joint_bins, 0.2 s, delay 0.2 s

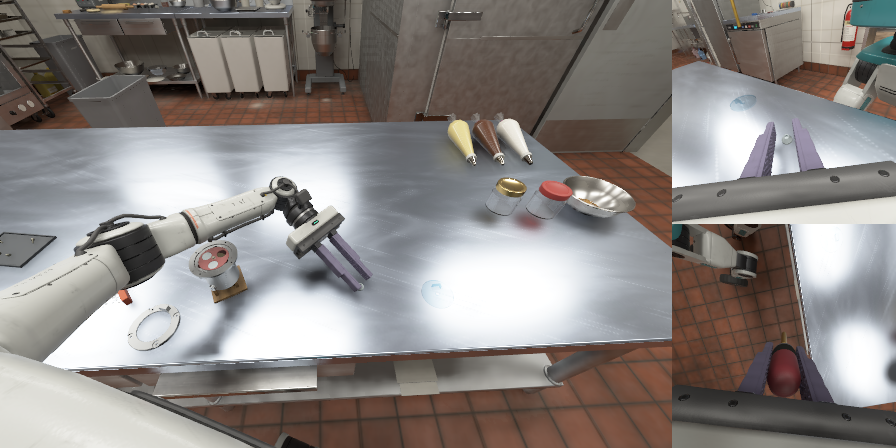R joints 122 71 -96 106 -72 111 -53, 384 -368 264, 0 1 -100, 100 2 0, 36. L joints 54 33 -65 62 -51 85 -99, 449 69 27, -37 -83 -40, -91 41 0, 27. Torso joints 283. Base. Head 18 45. Camera 148 25 495, 67 22 -71, 31 -95 0

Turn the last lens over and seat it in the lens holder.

128 128 128 128 128 128 128 51 127 127 128 126 128 128 126 54 128 128 128 128 128 128
